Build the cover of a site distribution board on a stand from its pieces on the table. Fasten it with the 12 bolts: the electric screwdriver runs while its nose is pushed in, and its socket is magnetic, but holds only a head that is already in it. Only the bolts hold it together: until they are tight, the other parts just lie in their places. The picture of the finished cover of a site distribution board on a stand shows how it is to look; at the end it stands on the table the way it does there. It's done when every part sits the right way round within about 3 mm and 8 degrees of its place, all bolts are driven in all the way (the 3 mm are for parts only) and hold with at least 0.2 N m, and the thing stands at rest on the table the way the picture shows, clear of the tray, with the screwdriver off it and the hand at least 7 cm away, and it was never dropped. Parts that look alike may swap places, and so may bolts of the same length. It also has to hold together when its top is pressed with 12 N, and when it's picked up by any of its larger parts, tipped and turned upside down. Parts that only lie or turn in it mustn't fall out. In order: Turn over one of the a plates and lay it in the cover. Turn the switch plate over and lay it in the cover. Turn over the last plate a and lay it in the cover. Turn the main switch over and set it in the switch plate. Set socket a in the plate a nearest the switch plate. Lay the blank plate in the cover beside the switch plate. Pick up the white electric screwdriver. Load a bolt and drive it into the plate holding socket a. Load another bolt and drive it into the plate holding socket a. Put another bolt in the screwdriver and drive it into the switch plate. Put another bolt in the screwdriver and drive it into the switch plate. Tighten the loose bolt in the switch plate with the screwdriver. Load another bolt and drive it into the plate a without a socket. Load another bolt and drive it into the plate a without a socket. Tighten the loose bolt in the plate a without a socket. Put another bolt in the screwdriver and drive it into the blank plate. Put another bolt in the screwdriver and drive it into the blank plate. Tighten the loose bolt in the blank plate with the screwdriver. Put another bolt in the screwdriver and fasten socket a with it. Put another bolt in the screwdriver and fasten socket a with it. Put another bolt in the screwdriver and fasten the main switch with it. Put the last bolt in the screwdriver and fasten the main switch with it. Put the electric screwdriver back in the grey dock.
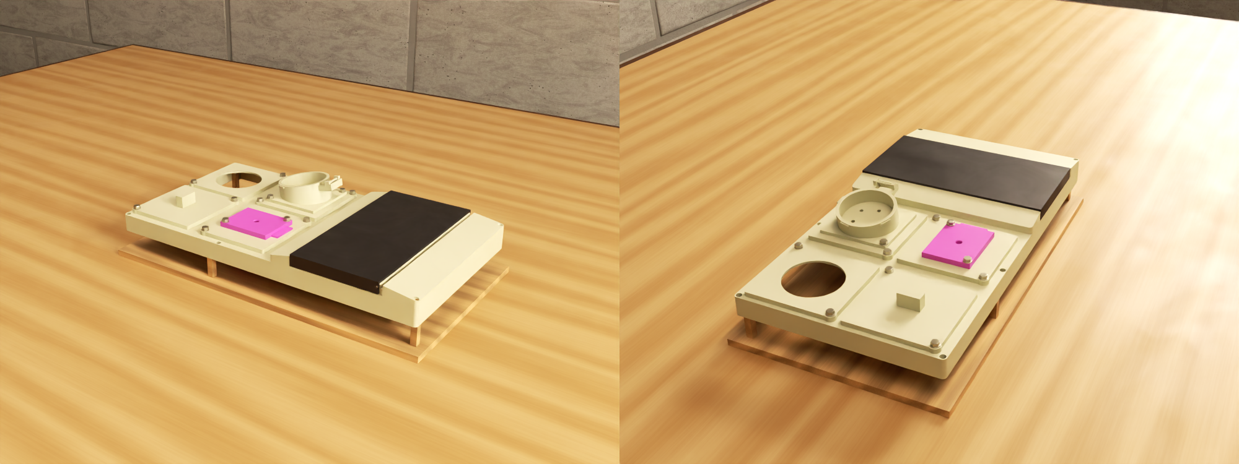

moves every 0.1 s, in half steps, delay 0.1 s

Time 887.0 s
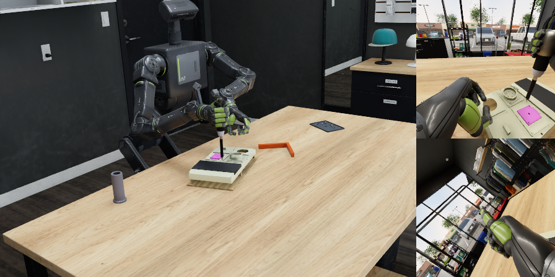C519 R518622678596493472472495404000t566595580i522537574m505532569r489531568l472542573e419656750 L519659715481576438414517548002t517465606i518440608m507457574r490460566l479461559e537624829

hold
hold
hold
hold
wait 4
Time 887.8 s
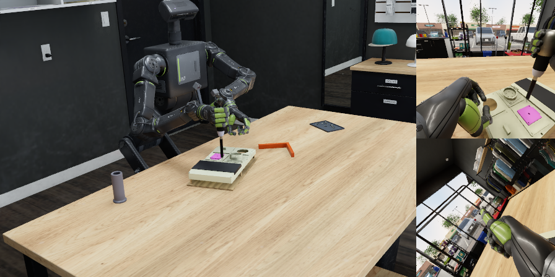C519 R518622678596493472472495404000t566595580i522537574m505532569r489531568l472542573e419656750 L519659715481576438414517548002t517465606i518440608m507457574r490460566l479461559e537624829

hold
hold
hold
hold
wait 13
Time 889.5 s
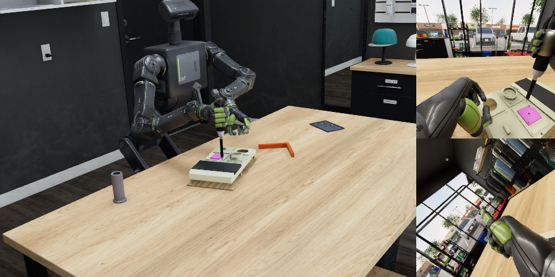C519 R518622678596493472472495404000t566595580i522537574m505532569r489531568l472542573e419656750 L519659715481576438414517548002t517465606i518440608m507457574r490460566l479461559e537624829

hold
hold
hold
hold
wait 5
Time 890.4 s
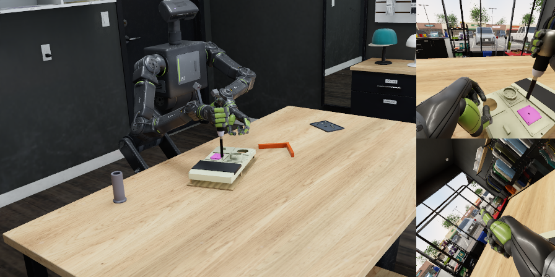C519 R518622678596493472472495404000t566595580i522537574m505532569r489531568l472542573e419656750 L519659715481576438414517548002t517465606i518440608m507457574r490460566l479461559e537624829

hold
hold
hold
hold
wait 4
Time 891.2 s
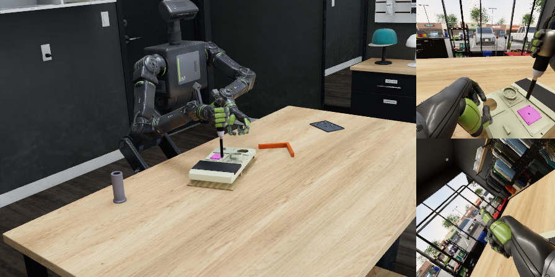C519 R518622678596493472472495404000t566595580i522537574m505532569r489531568l472542573e419656750 L519659715481576438414517548002t517465606i518440608m507457574r490460566l479461559e537624829

hold
hold
hold
hold
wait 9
